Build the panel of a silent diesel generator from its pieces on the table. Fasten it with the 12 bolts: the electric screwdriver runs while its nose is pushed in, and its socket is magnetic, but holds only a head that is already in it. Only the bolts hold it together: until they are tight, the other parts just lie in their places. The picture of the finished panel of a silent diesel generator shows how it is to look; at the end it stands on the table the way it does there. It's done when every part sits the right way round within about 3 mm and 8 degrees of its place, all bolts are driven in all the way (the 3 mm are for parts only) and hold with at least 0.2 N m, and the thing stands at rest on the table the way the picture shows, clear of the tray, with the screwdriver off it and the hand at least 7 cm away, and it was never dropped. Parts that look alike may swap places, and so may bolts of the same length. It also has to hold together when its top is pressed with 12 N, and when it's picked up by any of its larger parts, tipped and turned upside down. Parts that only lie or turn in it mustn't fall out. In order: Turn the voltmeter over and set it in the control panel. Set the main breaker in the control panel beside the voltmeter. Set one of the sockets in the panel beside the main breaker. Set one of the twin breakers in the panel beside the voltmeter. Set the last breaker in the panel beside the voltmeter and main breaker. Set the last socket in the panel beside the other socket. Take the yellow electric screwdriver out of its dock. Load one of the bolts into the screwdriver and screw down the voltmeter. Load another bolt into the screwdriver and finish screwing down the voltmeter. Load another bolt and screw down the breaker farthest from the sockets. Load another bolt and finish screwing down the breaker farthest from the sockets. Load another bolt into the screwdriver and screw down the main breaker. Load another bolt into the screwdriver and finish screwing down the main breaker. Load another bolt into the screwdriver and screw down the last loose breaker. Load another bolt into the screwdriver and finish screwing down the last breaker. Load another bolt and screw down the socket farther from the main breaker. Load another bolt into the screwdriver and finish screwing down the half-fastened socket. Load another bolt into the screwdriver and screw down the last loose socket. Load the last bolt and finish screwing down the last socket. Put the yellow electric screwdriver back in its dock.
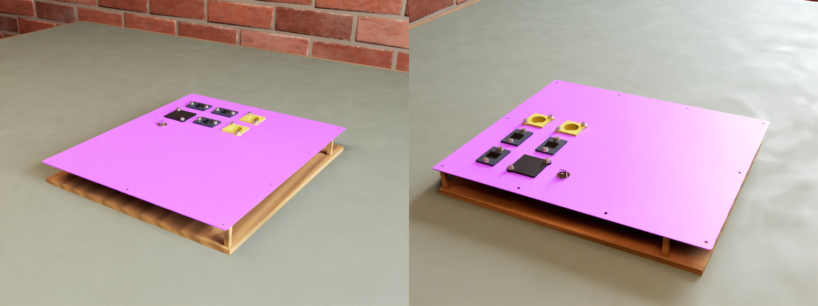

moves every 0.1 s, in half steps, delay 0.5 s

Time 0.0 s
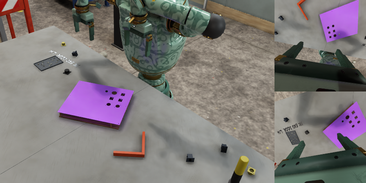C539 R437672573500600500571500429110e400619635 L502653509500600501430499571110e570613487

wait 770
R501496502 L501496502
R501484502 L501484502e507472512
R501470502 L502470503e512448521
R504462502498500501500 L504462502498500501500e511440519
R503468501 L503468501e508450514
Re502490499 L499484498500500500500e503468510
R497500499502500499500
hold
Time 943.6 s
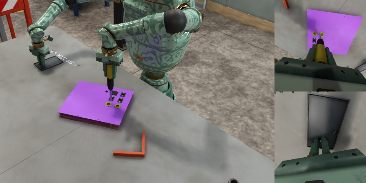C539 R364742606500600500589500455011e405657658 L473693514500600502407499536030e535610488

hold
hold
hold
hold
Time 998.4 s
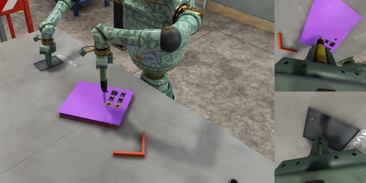C539 R374741605496598482523519596009e410657672 L466693512502600501499499600030e532627484

hold
hold
hold
hold
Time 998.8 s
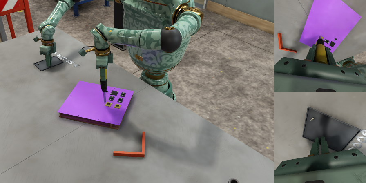C539 R375741605496598482523519596009e410657672 L466693512502600501499499600030e532627484

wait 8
R500500500500500500503
R500500500500500500503
R501500502500500500497
hold
R500500500500500500497
R498498504
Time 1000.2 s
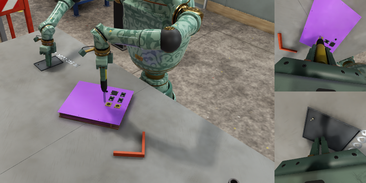C539 R374741605496598482523519596009e410657672 L466693512502600501499499600030e532627484

R494496506
R490496511500500500507
R488498514
R489500513
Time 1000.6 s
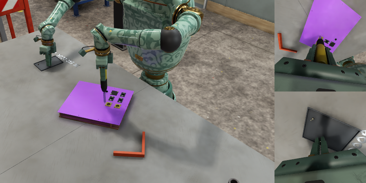C539 R374741605496598482523519595006e410657672 L466693512502600501499500600030e532627484

R493500509500500500515
R498500504500500500505
R499500503
hold
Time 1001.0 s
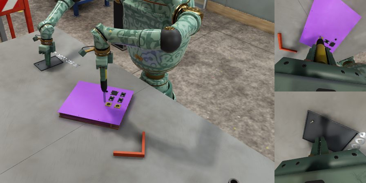C539 R373741606496598482523519596006e410657673 L466693512502600501499499600030e532627484

hold
R503498501502500499500
R506498499504500500500
R511498498509500499500
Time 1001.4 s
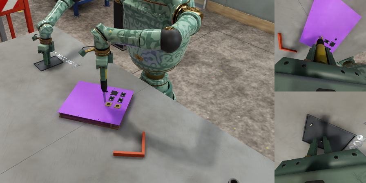C539 R371741608496598482523519596011e410657673 L466693512502600501499499600030e532627484

R512500497514500496500
R514502496516500495500
R515502498514500496500
R513500499512500497500
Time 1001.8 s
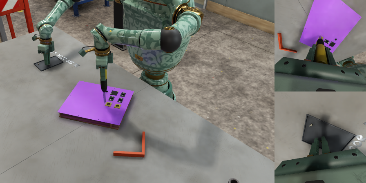C539 R371741608497598482523518596011e410657673 L466693512502600501499499600030e532627484

R512500497512500497500
R506500499
R504502500503500498500
hold
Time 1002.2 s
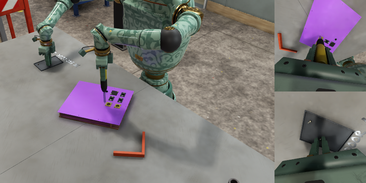C539 R374741607499600492523508597011e409657669 L466693512502600501499499600030e532627484

hold
hold
hold
hold
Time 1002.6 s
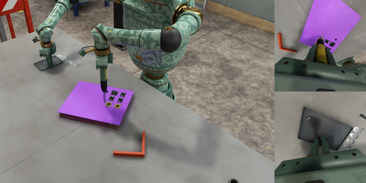C539 R376741607500600499523501597011e408658666 L466693512502600501499499600030e532627484

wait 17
R501500502500500500489
hold
hold
hold
hold
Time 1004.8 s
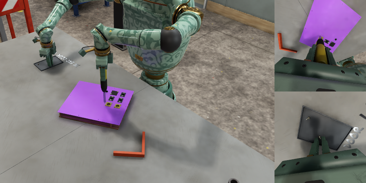C539 R376742607501600500523500597011e408658666 L466693512502600501499499600030e532627484

hold
hold
hold
hold
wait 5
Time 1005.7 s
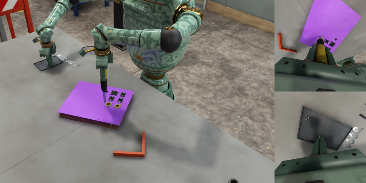C539 R376742607501600500523500597002e408658666 L466693512502600501499499600030e532627484

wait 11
L503500501
L504502500
L504506500
L504508500
L504508500
L503506501
L501506502
L501506502
L501506502
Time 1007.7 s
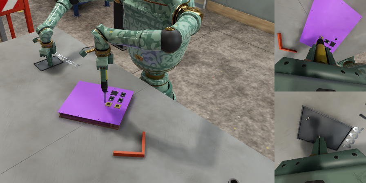C539 R376742607501600500523500597002e408658666 L466694512502600501499499600030e532628484

L501504502
L501498502
hold
L502498499
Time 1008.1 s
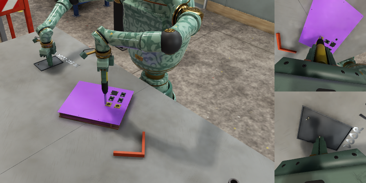C539 R376742607501600500523500597002e408658666 L467696512502600501499499600030e532629484

hold
hold
hold
hold
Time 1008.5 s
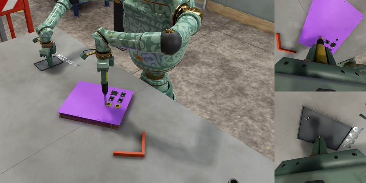C539 R376742607501600500523500597002e408658666 L467697512502600500499500600030e532630484

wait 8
L501498502
L499504503499500498500
L500508504496500498500
L500510504496500498500
L500508504496500498500
L500508504
L499510503498500497500
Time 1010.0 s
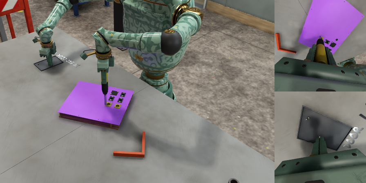C539 R376742607501600500523500597002e408658666 L467697512502600501499499600030e532630484

hold
L503510501
L503512501
hold
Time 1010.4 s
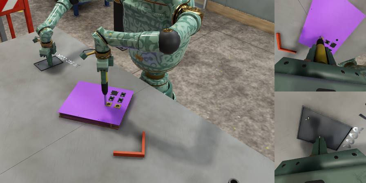C539 R376742607501600500523500597002e408658666 L467698512503600498499502600030e531629485

hold
L503512501
hold
hold
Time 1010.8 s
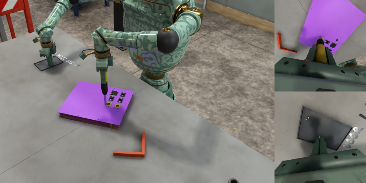C539 R376742607501600500523500597002e408658666 L466698513504600497499503600030e529629485

hold
L503512501
L503512498
L503512498503500501500
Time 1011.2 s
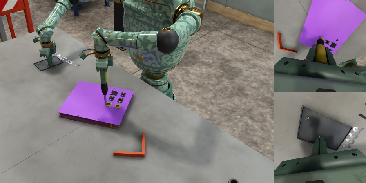C539 R376742607501600500523500597002e408658666 L466698513504600497499503600030e529629485

L505514497504500502500
L505512497
L504512495505500501500
hold
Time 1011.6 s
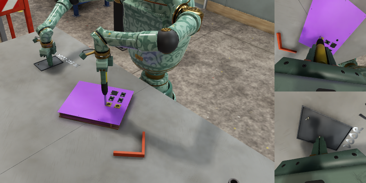C539 R376742607501600500523500597002e408658666 L466698513504600497499503600030e529629485

L502512499
hold
hold
L502514499
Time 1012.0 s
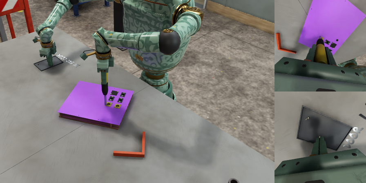C539 R376742607501600500523500597002e408658666 L467699512502600498499502600030e531630484

hold
L503512501
hold
hold
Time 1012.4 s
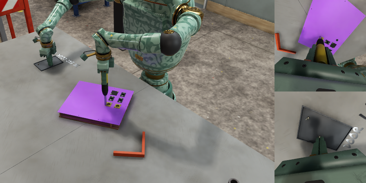C539 R376742607501600500523500597002e408658666 L467699512502600500499500600030e532631484

hold
L502514499
hold
hold
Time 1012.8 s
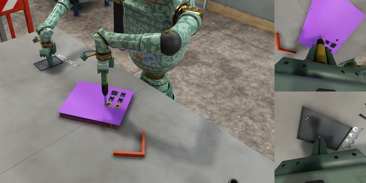C539 R376742607501600500523500597002e408658666 L467699512502600500499500600030e532631484

L503512501
hold
hold
L500512500
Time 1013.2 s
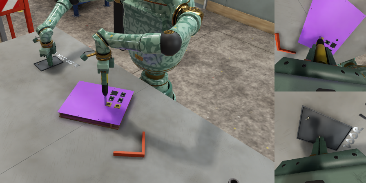C539 R376742607501600500523500597002e408658666 L467699512502600500499500600030e532631484

hold
L503514501
hold
hold
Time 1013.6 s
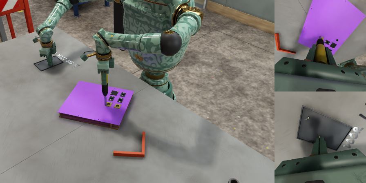C539 R376742607501600500523500597002e408658666 L467699512502600500499500600030e532631484

hold
hold
Le498498501
hold
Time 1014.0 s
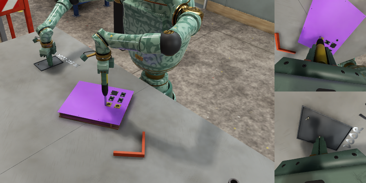C539 R376742607501600500523500597002e408658666 L467699512502600500498500600030e532631484

hold
hold
hold
hold
hold
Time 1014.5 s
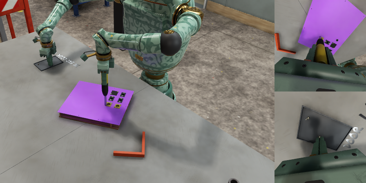C539 R376742607501600500523500597002e408658666 L467699512502600500499500600030e532630484

hold
hold
hold
hold
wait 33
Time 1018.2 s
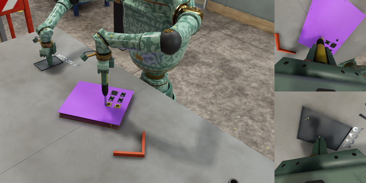C539 R376742607501600500523500597002e408658666 L467699512502600500499500600030e532630484

hold
hold
hold
hold
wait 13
